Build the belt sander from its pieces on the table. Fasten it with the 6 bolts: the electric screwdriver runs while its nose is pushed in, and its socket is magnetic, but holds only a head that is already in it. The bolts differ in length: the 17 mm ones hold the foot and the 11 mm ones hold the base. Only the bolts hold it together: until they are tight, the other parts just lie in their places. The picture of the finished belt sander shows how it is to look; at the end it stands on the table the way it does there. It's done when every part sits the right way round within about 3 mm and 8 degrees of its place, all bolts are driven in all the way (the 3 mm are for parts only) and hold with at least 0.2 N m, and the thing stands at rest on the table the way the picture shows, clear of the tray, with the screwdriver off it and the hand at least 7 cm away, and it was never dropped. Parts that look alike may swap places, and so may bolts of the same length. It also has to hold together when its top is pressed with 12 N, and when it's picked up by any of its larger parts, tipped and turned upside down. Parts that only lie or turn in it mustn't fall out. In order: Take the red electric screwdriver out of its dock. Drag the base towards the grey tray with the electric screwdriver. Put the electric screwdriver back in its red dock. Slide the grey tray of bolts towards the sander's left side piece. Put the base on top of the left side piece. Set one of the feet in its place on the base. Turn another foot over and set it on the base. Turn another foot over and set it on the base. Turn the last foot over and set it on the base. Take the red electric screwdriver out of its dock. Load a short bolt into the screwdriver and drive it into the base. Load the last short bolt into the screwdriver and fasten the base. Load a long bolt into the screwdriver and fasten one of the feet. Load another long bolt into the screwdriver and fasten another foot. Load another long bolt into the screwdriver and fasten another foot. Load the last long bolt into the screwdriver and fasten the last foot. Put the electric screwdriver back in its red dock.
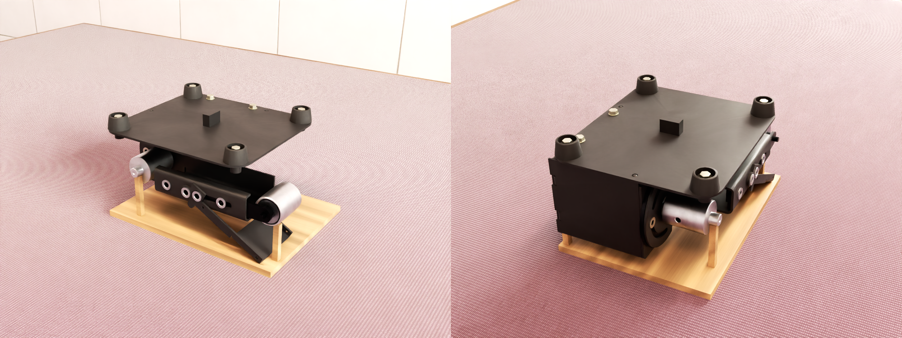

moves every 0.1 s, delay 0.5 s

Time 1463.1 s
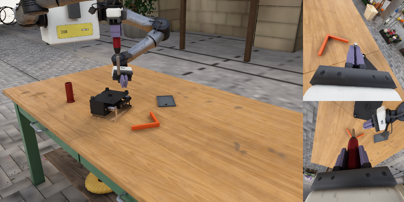C522 R462544544500600500505500600030e381508543 L464603554521530407404491475003e510554642

hold
L501500499
hold
hold
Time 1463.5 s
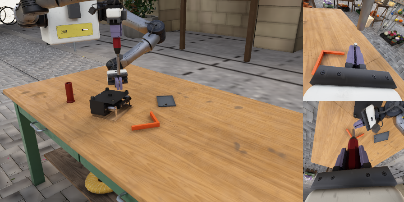C522 R463544544501600500505500600030e381508543 L463601544522523405403500478003e506554636

hold
hold
hold
hold
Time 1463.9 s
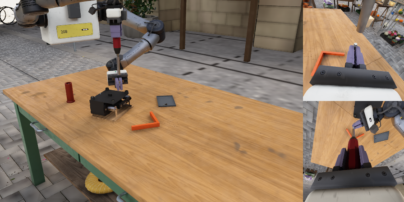C522 R463544544501600500505500600030e381508543 L463601543522523405403501478003e506554636

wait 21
R500500500
R500502500
R500506499
R501510499
R501512499
R501510500
R500507500
R500504500
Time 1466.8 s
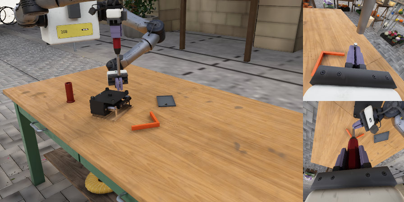C522 R463545543501600500505500600030e381509543 L463601543522523405403500478003e506554636

R500502500 L500499500
R500501500
R500501500
R500501500
